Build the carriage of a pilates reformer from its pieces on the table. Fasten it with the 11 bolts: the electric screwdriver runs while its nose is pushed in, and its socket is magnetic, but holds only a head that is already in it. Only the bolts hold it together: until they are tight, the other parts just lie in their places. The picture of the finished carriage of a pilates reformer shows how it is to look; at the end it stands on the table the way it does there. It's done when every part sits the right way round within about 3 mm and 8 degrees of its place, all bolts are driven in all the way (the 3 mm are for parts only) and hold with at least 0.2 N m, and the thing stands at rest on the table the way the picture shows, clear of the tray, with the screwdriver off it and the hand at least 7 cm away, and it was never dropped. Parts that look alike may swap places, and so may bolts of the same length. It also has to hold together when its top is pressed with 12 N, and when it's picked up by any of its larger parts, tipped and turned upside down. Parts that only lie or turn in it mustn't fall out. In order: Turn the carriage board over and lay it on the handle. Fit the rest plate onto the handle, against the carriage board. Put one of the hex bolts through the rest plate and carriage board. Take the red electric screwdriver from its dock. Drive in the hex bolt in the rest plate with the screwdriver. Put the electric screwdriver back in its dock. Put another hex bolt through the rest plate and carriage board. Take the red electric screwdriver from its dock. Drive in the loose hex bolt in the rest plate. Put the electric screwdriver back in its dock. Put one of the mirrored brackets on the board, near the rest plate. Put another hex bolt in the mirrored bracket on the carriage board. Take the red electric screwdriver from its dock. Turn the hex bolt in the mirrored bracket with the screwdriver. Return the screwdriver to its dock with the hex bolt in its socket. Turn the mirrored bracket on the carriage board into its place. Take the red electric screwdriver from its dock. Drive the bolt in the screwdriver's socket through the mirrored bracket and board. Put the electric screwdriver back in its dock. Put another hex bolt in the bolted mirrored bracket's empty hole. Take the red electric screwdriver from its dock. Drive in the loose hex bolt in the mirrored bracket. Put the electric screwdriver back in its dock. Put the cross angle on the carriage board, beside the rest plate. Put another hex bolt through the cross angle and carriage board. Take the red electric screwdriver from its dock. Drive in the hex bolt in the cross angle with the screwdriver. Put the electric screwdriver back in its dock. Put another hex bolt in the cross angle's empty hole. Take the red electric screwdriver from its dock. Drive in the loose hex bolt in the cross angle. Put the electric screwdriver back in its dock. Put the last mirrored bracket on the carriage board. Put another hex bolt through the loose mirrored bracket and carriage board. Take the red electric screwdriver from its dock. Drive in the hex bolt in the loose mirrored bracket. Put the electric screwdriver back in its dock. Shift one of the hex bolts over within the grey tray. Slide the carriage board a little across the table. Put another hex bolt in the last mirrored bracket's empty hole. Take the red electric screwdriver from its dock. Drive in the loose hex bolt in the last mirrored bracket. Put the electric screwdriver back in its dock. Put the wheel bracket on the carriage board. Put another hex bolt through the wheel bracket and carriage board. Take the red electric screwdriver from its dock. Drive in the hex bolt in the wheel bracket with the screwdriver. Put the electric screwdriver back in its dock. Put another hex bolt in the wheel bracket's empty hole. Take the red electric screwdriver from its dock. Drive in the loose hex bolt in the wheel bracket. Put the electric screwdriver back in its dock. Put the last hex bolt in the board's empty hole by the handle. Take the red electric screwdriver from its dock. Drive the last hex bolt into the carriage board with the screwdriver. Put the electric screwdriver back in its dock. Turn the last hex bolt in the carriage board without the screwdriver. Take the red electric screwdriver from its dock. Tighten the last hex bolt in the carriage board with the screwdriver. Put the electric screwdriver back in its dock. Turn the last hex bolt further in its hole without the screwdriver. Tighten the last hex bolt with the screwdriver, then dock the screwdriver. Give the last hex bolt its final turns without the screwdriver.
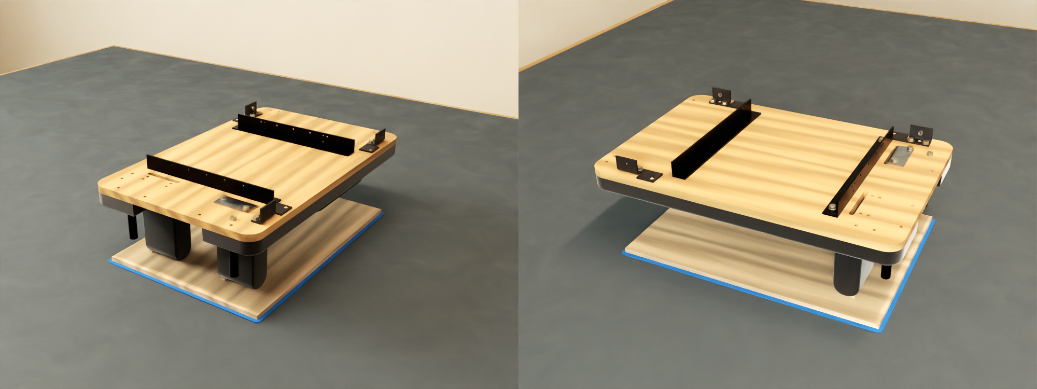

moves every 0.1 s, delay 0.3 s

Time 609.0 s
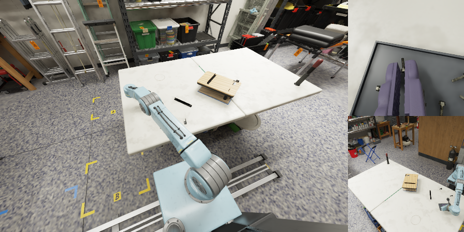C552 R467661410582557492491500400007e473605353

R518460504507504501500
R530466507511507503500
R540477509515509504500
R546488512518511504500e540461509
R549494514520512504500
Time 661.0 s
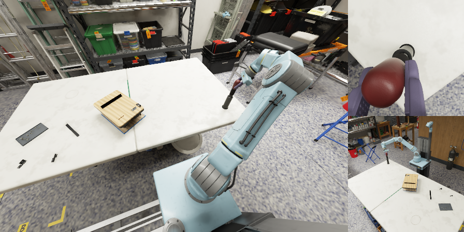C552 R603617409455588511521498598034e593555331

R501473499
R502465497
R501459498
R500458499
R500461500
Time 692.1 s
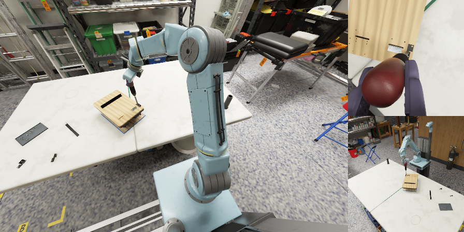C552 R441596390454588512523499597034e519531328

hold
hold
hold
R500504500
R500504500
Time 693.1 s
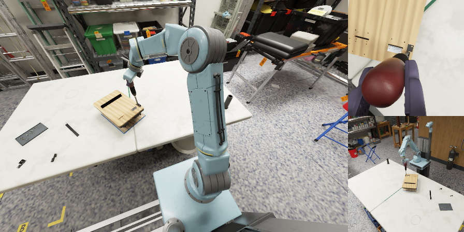C552 R441597391454588512523499597034e520531328

hold
hold
hold
hold
hold
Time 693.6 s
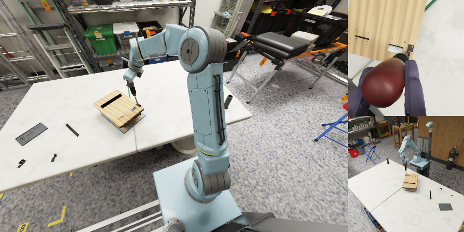C552 R441597391453588511523500597034e520531329

hold
hold
hold
hold
hold
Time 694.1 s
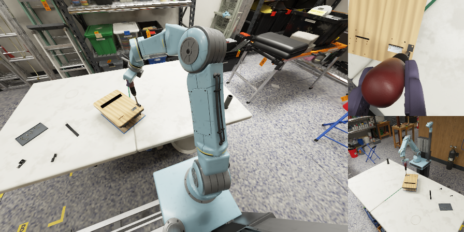C552 R441597391453588511523500597034e520531328

hold
hold
hold
hold
hold
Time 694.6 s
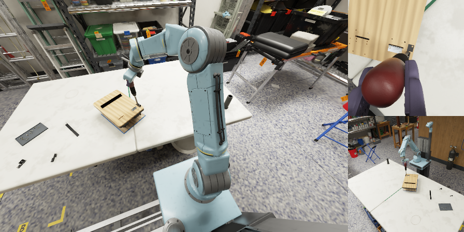C552 R441597391453588511523500597034e520531328

hold
hold
hold
hold
hold
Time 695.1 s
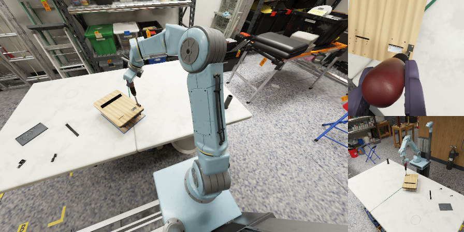C552 R441597391453588511523500597034e520531328

hold
R500503500
R500501500
R500498499
R500495499
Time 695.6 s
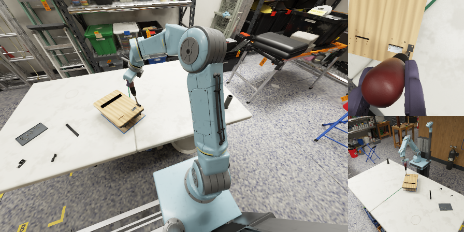C552 R441597391453588511523500597034e520531328

R501491499
R502486499
R502485499
R502489499
hold
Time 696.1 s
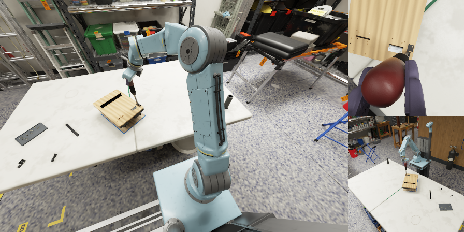C552 R441595390454588511523500597034e520531327

hold
R501499499
hold
hold
hold
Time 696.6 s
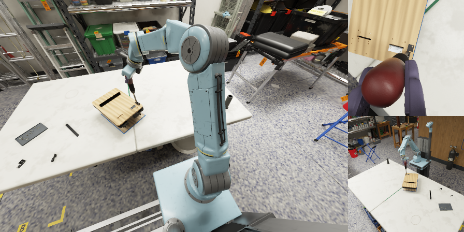C552 R442591390453587511524501597034e520530327

hold
hold
hold
hold
hold
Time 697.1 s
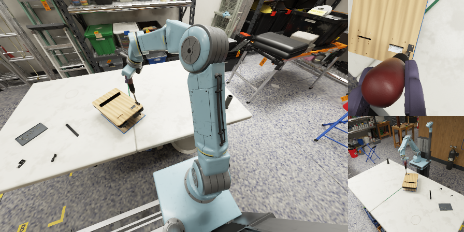C552 R442591390453587510523501597034e520530327

hold
hold
hold
hold
hold
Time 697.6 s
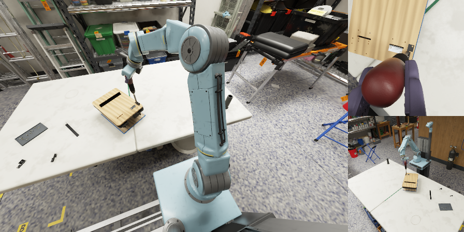C552 R442591390452587510523501597034e520530327

hold
hold
hold
hold
hold
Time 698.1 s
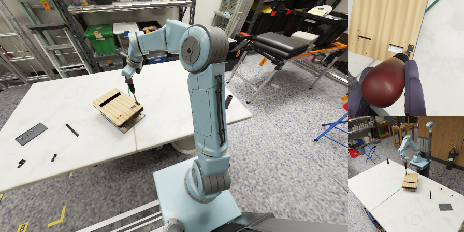C552 R442591390453587510523501597034e520530327

hold
hold
hold
hold
hold
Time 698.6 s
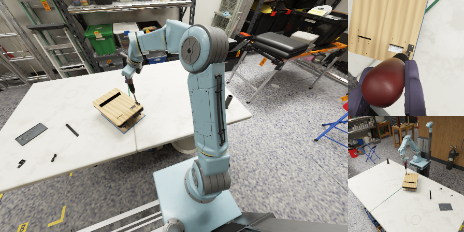C552 R442591390453587510523501597034e520530327

hold
hold
hold
hold
hold
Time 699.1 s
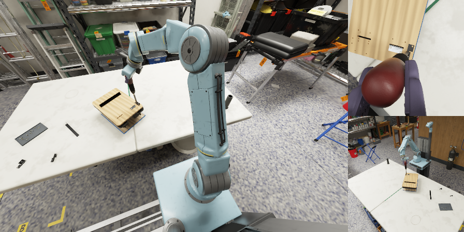C552 R442591390453587510523501597034e520530327

hold
hold
hold
hold
hold
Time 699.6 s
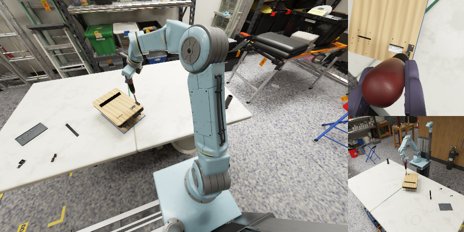C552 R442591390453587510523501597034e520530327

hold
hold
hold
hold
hold
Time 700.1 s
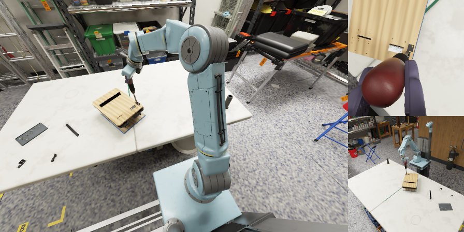C552 R442591390453588510523501597034e520530327

hold
hold
hold
hold
hold
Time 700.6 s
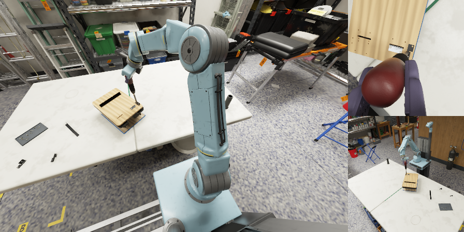C552 R442591390453588510523501597034e520530327

hold
hold
hold
hold
hold
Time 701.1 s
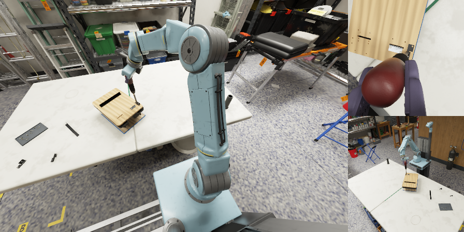C552 R442591390453588510523501597034e520530327

hold
hold
hold
hold
hold
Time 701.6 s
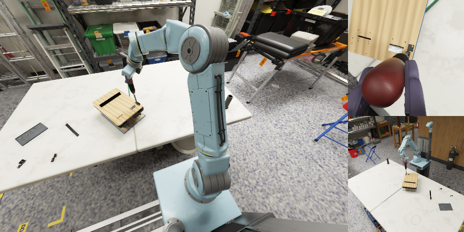C552 R442591390453588510523501597034e520530327

hold
hold
hold
hold
hold
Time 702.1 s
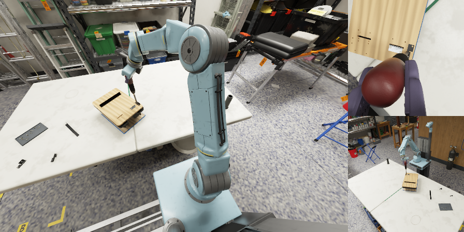C552 R442591390453588510523501597034e520530327

hold
hold
hold
hold
hold
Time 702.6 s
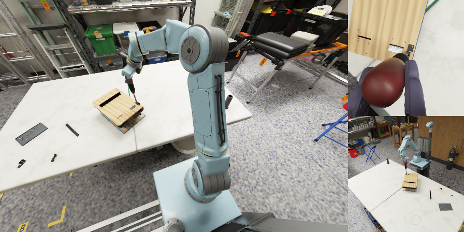C552 R442591390453588510523501597034e520530327

hold
hold
hold
hold
hold
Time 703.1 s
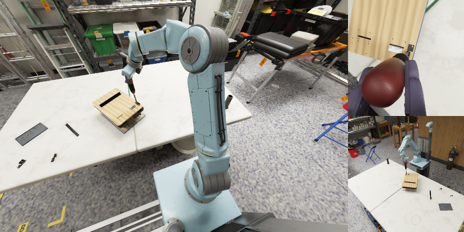C552 R442591390453588510523501597034e520530327

hold
hold
hold
hold
hold
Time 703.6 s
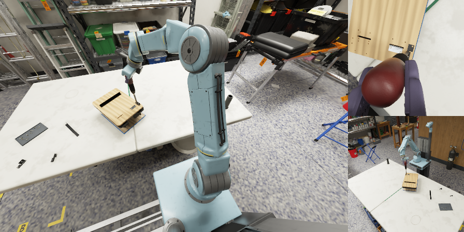C552 R442591390453588510523501597034e520530327

hold
R501499500502500498500
hold
R500499500502500498500
hold
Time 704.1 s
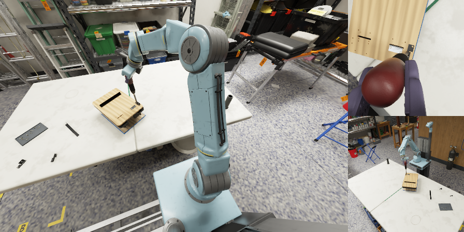C552 R442591390453588510523501597034e520530327

R501500500502500498500
hold
hold
hold
hold
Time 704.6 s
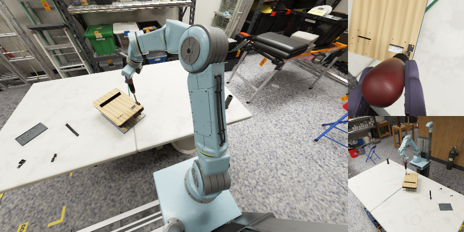C552 R442591390453588511524501597034e520530327

hold
hold
hold
hold
hold
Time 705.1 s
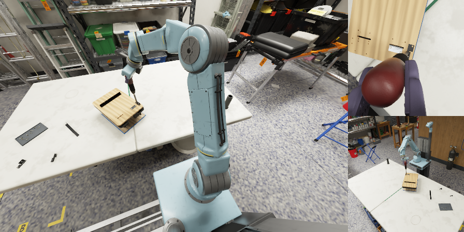C552 R442591390453588511524501597034e520530327

hold
hold
hold
hold
hold
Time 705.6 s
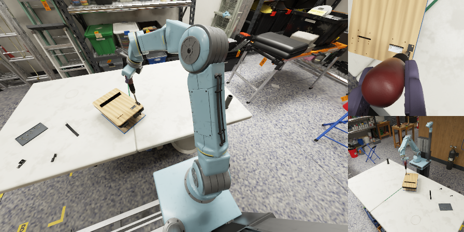C552 R442591390453588511524501597034e520530327

hold
hold
hold
hold
hold
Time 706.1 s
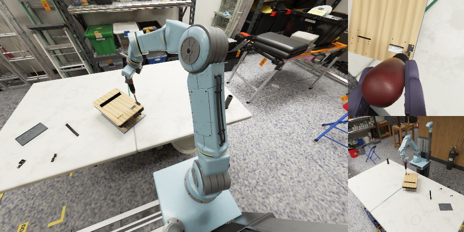C552 R442591390453588511524501597034e520530327

hold
hold
hold
hold
R500499500503500497500
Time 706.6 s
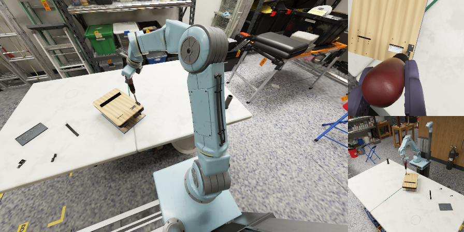C552 R442591390453588511524501597034e520530327

hold
hold
hold
hold
hold
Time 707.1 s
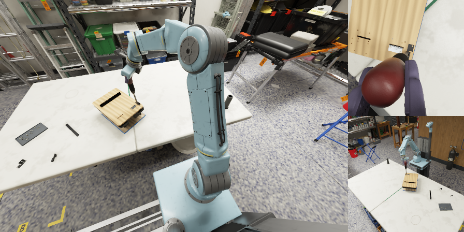C552 R441591390454588511524500597034e519530326

hold
hold
hold
hold
hold
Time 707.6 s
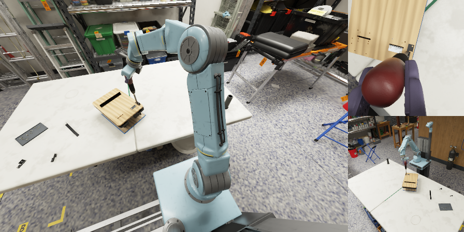C552 R441591390454588511524500597034e519530326

hold
R501500500503500498500
hold
hold
hold
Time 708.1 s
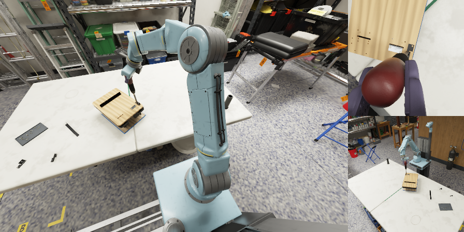C552 R441591390454588511524500597034e519530326

hold
hold
hold
hold
hold
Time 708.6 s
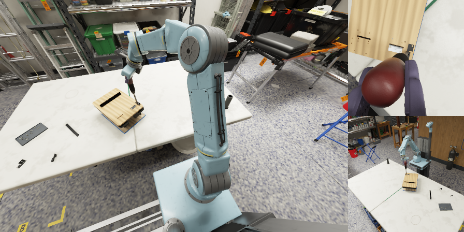C552 R442591390454588511524500597034e519530326

hold
hold
hold
hold
hold
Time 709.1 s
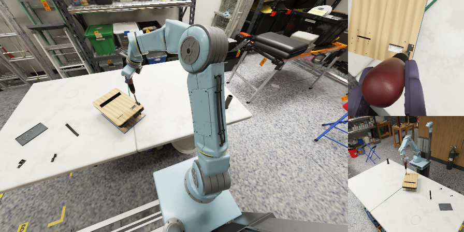C552 R442591390454588511524500597034e519530326

hold
hold
hold
hold
hold
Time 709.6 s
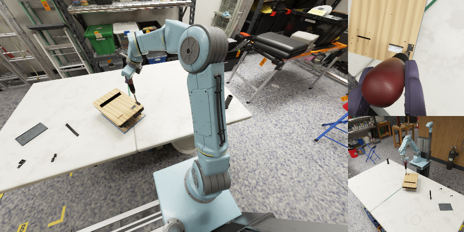C552 R442591390454588511524500597034e519530326

hold
hold
hold
hold
hold
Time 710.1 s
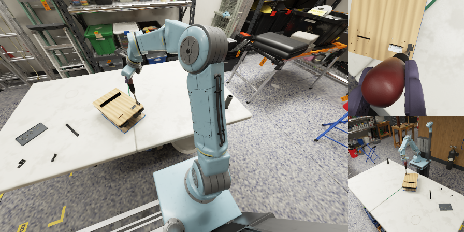C552 R442591390454588511524500597034e519530326

hold
hold
hold
hold
hold
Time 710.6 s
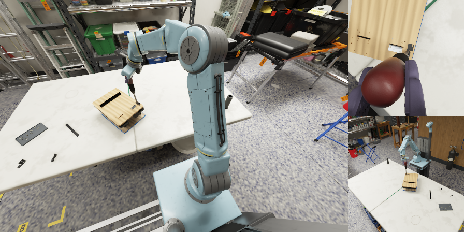C552 R442591390454588511524500597034e519530326

hold
hold
hold
hold
hold
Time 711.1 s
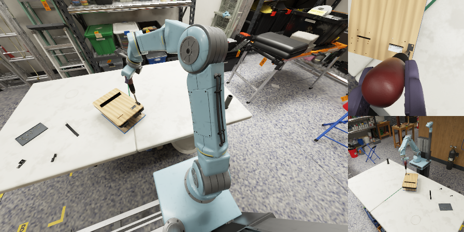C552 R442591390454588511524500597034e519530326

hold
hold
hold
hold
hold
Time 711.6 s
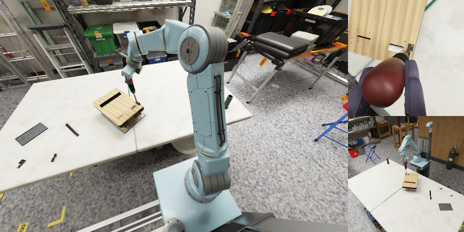C552 R442591390454588511524500597034e519530326

hold
hold
hold
hold
hold
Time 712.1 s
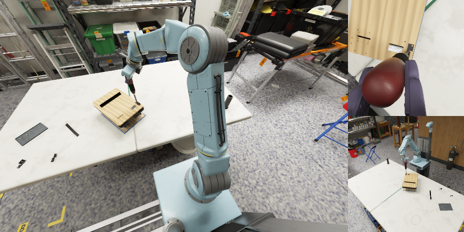C552 R442591390454588511524500597034e519530326

hold
hold
hold
hold
hold
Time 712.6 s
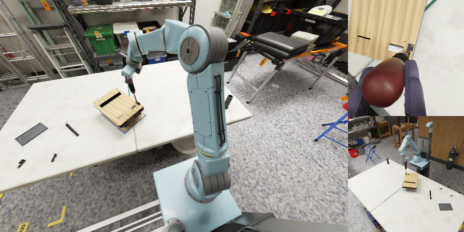C552 R442591390454588511524500597034e519530326

hold
hold
hold
hold
hold
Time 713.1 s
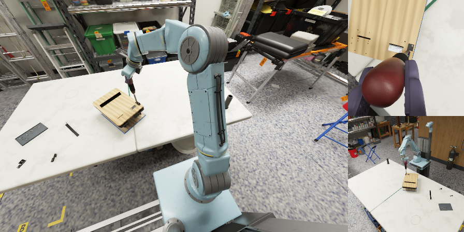C552 R442591390454588511524500597034e519530326

hold
hold
hold
hold
hold
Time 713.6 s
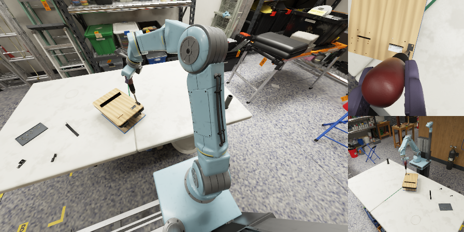C552 R442591390454588511524500597034e519530326

hold
hold
hold
hold
hold
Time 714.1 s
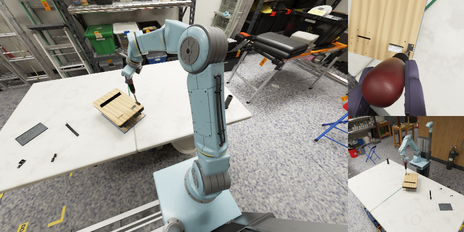C552 R442592390454588511524500597034e519530326

hold
hold
hold
hold
hold
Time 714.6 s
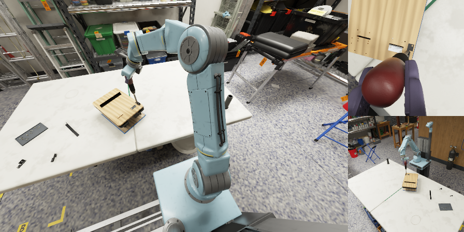C552 R442591390454588511524500597034e519530326

hold
hold
hold
hold
hold
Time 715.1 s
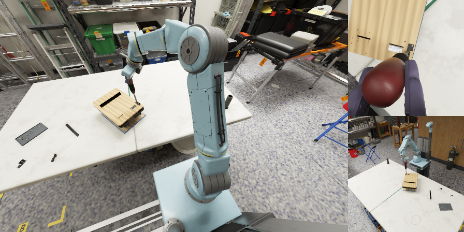C552 R442591390454588511524500597034e519530326

hold
hold
hold
hold
R501499501503500499500
